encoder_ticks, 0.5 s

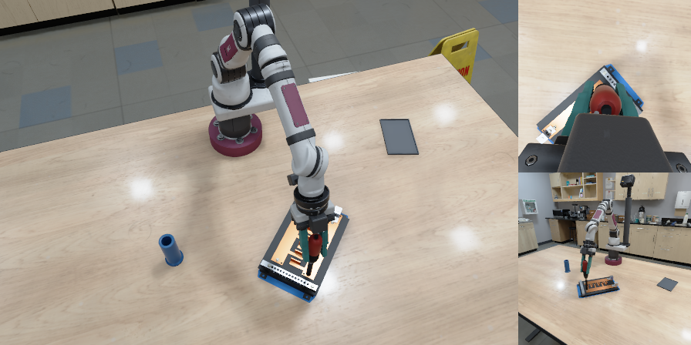R joints -7 34 90 -15 43 -2, 521 52 166, 34 0 -94, 0 -100 0, 30. Camera 839 -153 972, -57 15 -81, 29 96 -2
1972,2432,3067,1881,2539,2026,30

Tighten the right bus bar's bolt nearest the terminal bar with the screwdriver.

1972,2436,3071,1882,2529,2030,0
